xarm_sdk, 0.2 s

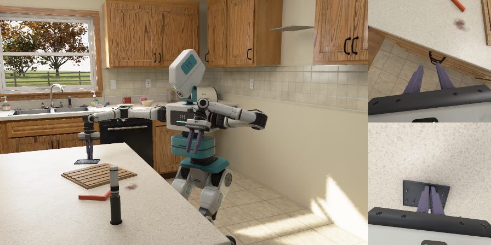R 474 -525 22, 7 6 -100, -64 77 0, 6. L 419 268 171, 42 0 -91, 0 -100 0, 40. Base. Camera 1758 1255 594, -78 -60 -16, -61 79 -1
right.set_servo_cartesian([474.2, -525.1, 22.0, 180.0, 5.1, -140.3])
right.set_gripper_position(40)
left.set_servo_cartesian([418.8, 268.1, 170.9, 180.0, -25.0, -0.2])
left.set_gripper_position(263)
base.move(0.0, 0.0, 0.0)

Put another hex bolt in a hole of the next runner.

right.set_servo_cartesian([480.5, -519.2, 41.2, 183.0, 4.8, -135.1])
right.set_gripper_position(0)
left.set_servo_cartesian([418.9, 268.0, 170.9, 180.0, -25.1, -0.2])
